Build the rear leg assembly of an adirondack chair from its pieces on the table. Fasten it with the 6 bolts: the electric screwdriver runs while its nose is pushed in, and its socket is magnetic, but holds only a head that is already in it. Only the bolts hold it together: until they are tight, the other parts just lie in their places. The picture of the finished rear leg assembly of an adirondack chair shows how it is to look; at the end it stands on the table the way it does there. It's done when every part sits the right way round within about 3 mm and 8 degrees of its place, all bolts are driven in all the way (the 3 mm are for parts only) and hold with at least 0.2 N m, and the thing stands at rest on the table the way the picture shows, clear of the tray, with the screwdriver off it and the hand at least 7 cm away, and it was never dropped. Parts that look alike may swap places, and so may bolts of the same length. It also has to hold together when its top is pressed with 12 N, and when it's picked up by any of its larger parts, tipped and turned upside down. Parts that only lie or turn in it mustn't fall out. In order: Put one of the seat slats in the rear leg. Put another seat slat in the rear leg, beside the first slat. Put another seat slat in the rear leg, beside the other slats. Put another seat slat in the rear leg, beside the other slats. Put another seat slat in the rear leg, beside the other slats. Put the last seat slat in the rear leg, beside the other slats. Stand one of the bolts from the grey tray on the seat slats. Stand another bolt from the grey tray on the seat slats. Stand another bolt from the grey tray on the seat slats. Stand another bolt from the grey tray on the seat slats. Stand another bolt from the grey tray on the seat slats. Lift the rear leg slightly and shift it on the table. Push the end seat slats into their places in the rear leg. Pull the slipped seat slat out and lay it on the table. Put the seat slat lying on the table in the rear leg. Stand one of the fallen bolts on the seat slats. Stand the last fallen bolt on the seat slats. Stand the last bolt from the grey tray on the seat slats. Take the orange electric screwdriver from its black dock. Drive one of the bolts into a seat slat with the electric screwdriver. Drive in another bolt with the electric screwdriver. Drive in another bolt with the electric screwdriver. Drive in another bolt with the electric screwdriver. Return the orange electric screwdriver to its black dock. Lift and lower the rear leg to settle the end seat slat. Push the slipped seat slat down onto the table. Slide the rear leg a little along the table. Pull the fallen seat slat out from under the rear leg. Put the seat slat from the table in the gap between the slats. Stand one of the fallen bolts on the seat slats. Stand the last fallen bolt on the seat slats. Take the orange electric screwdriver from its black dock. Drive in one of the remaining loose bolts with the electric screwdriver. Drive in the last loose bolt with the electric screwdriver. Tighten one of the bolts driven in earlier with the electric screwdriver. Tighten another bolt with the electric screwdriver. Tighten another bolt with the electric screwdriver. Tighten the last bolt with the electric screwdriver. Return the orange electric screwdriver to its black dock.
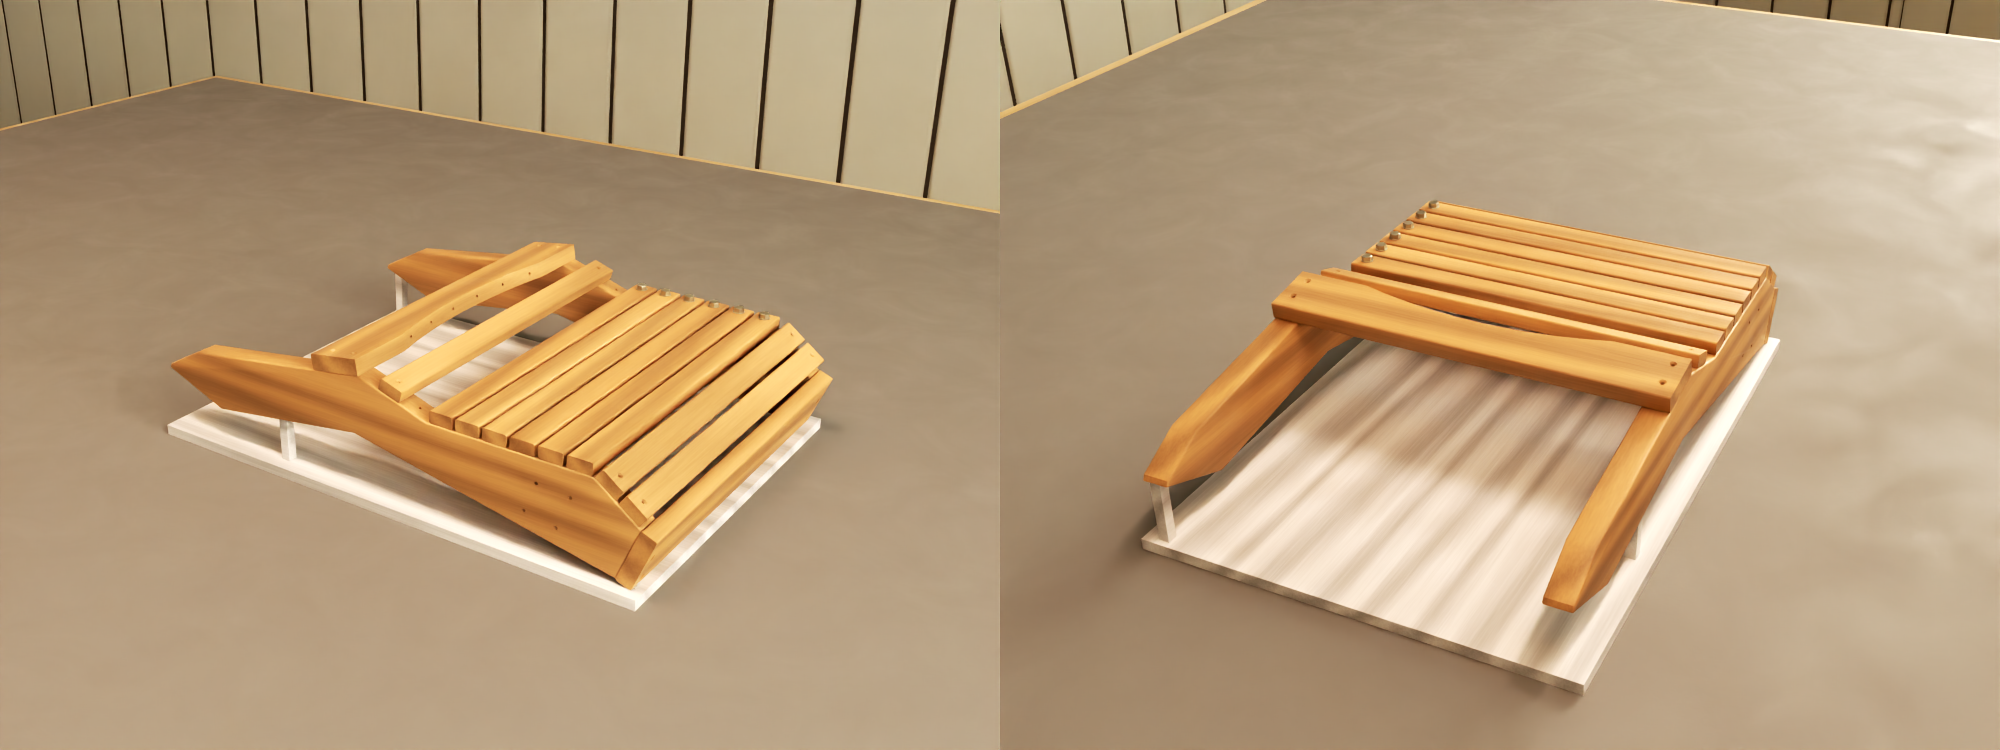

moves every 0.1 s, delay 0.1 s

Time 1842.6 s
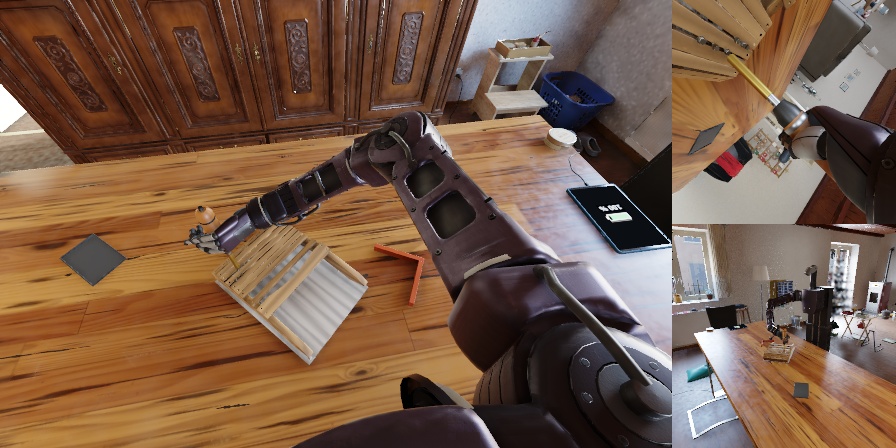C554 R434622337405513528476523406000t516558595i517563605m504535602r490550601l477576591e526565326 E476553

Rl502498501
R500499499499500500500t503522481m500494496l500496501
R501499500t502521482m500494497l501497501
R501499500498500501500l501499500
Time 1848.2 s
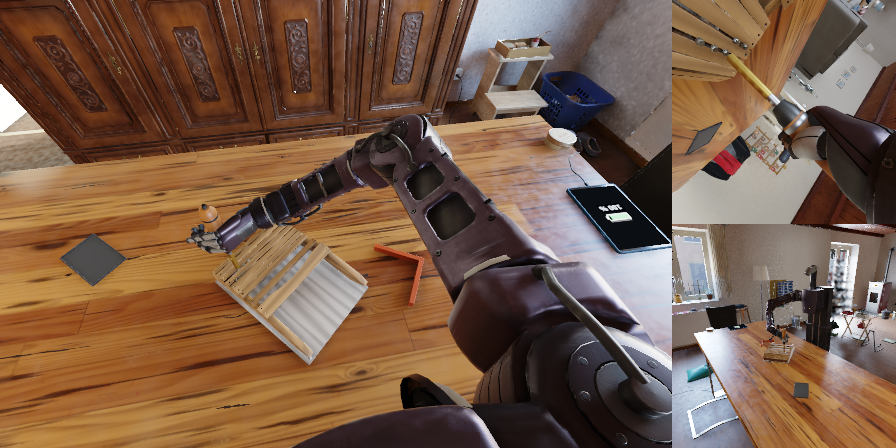C554 R435622337405512527476520405000t516559595i518563605m504536602r490550601l478576591e527566326 E476553

Rl500502499
hold
hold
Rm500494496
hold
hold
Rm500495498
Rm500496498
hold
Rm500495497
hold
Rm500495498
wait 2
Rl500503499
Rm500494497
hold
Rl500502499
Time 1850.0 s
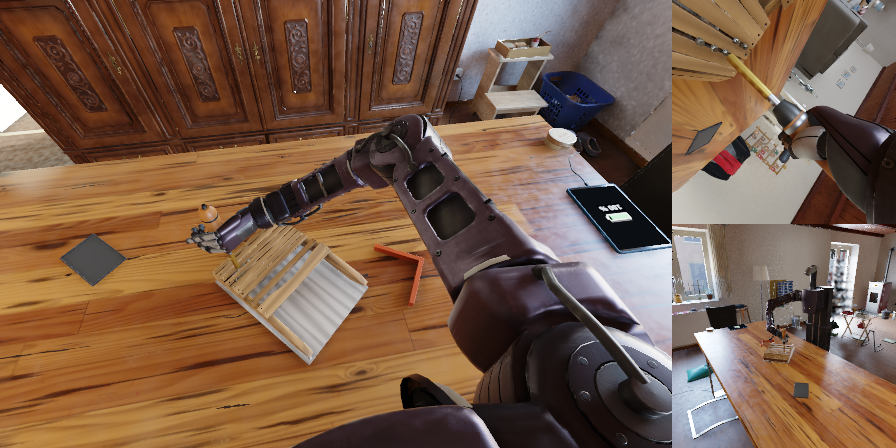C554 R435622337405512527476520405000t516559595i518563605m504536602r490550601l478578591e527566326 E476553

Rl500502499
hold
hold
Rl501502499
hold
hold
hold
Rm500494496
hold
hold
Rm500495498
Rt503520483
hold
hold
Rm500494496
Rl500502499
hold
Rm500495498
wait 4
Rm500494496
hold
hold
R499500498m500495498
R499501498
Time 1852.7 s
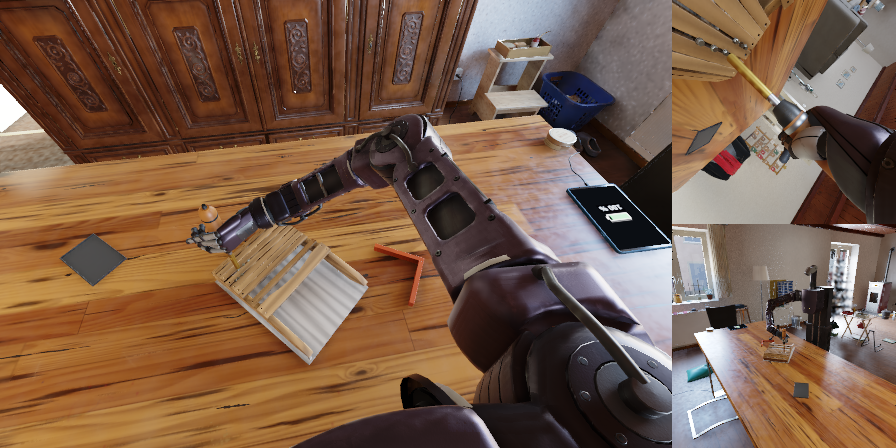C554 R435622337405512527476520405000t516559595i518563605m504535601r490550601l478578590e527566326 E476553

R499501498
R499501499
R499501499
R500502498l501502499
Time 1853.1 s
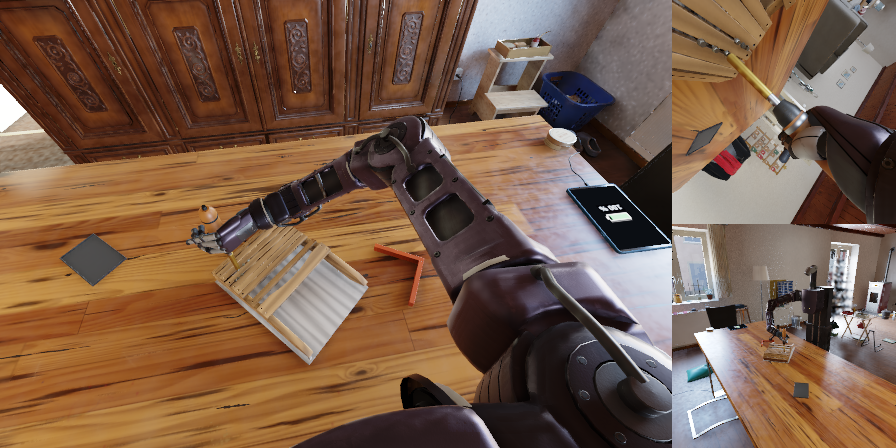C554 R435623337405512527475520405000t516559595i518563605m504536602r490550601l478578590e526567326 E476553

R500502498
hold
R499501499
R500503498t503522481m501492495l498497501
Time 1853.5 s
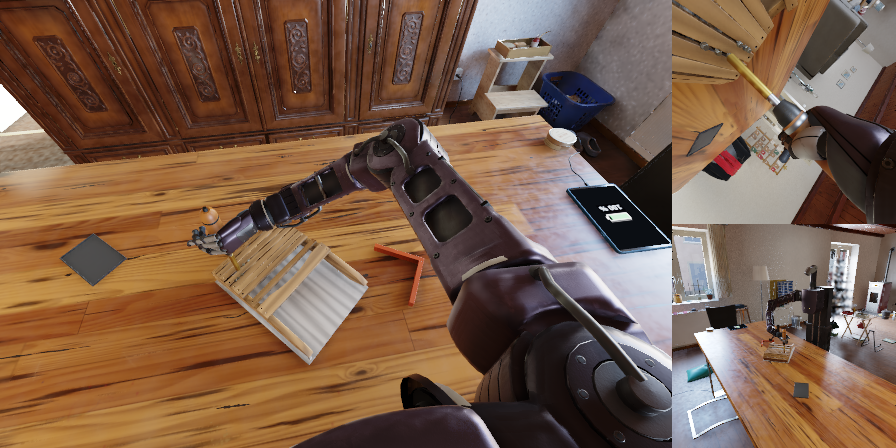C554 R435624337405512527476520405000t516559595i518563605m504536602r490550601l478578590e526567326 E476553

R500504498
R500506499t503521481l500498501
R499506500i500490499m501495497l502500500
R500506499m500496498l502502499
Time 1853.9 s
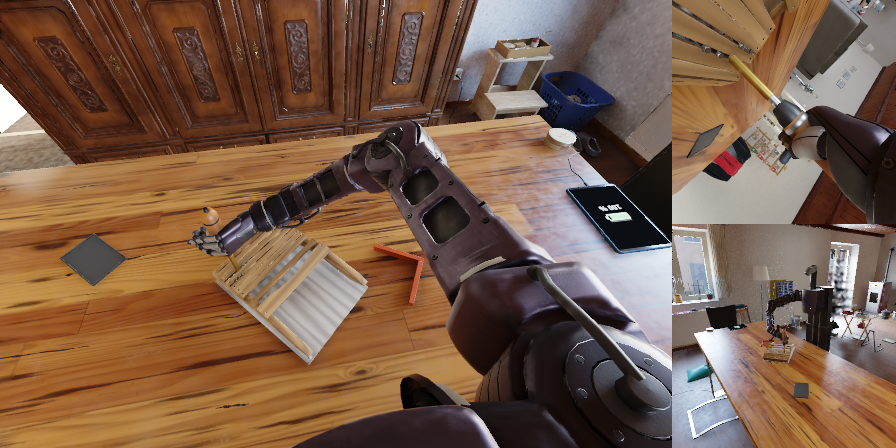C554 R434625337404512527476519405000t516559594i518563605m504534601r490550601l477574592e525568326 E476553

Rt503521482
hold
R500502500m500494496
Rm500493496
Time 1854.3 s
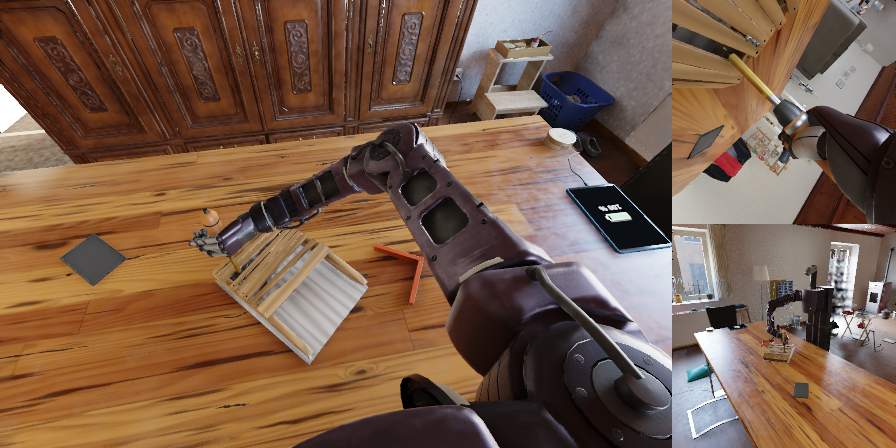C554 R435626337405513527476519405000t516559594i518563605m504535601r490550601l479574592e525569326 E476553

R499496500l501503499
R500493499m500495498
R500491499m500496498
R499491498m500496498
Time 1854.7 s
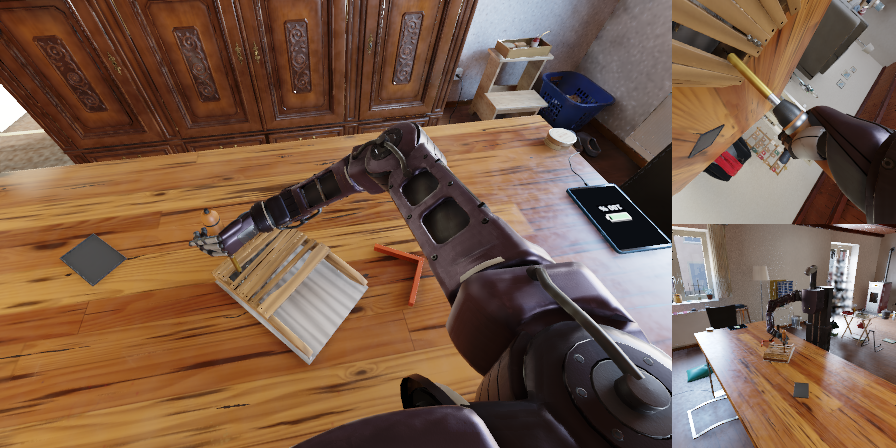C554 R435625337405512527476520405000t516559595i518563605m504535601r490550601l479576591e525569326 E476553

R499491498t503521482
R500490498l501501500
R501491499m500495497
R500491499
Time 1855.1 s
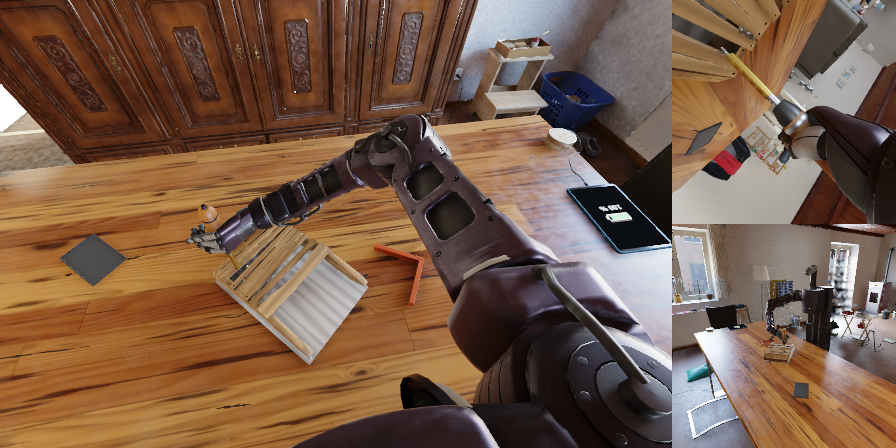C554 R435622337405512527476520405000t516559595i518563605m504535601r490550601l479576591e527566326 E476553

R500494499
R499495498m500496498l502502499
Rm500496499
hold
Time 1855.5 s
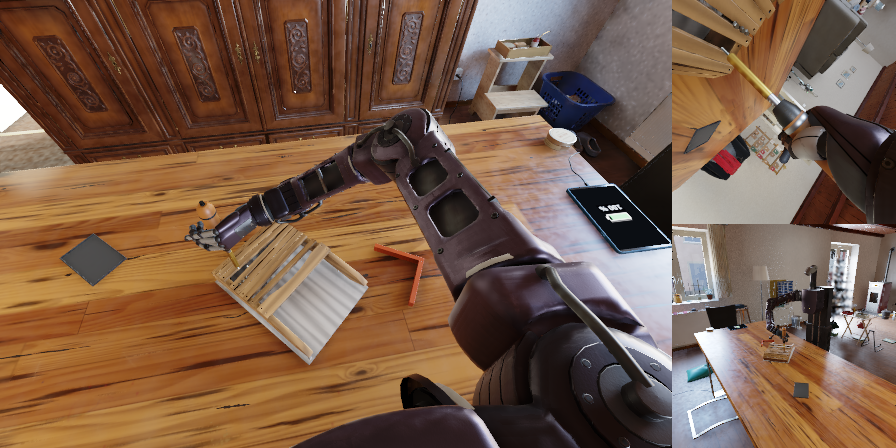C554 R435620337405512527476520405000t516559595i518563605m504535601r490550601l479576591e527564327 E476553

R500499499l501502499
Rt502520483m500494497
Ri500491499m500494496l501503499
hold
Rm500495497
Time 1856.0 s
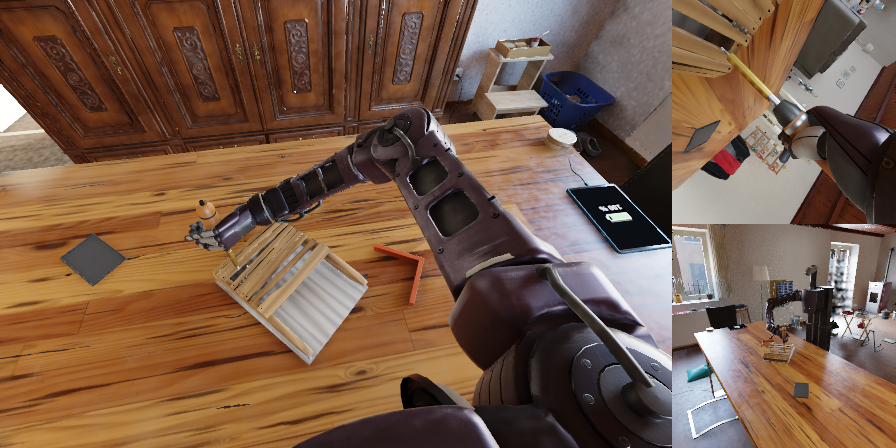C554 R435620337405512527476520405000t516559594i518563605m504535602r490550601l479577591e527564327 E476553

Rt504522481i500490499m500494496l498498501
Rm500494497l498498501
Rl498498501
Rt503521481m500495498l502499500
